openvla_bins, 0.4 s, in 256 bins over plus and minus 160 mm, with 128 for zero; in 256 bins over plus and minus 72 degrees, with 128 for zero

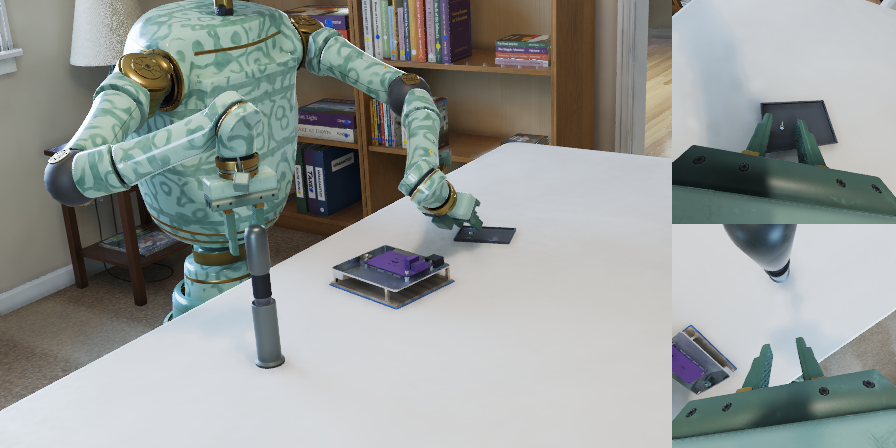R -146 33 1576, 8 94 34, -92 20 -33, 33. L 270 -3 1965, 52 36 77, 79 14 -60, 32. Base. Camera 1476, -8 -94 -34

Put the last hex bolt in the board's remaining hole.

128 128 128 128 128 128 78 129 130 130 128 128 128 30 128 128 128
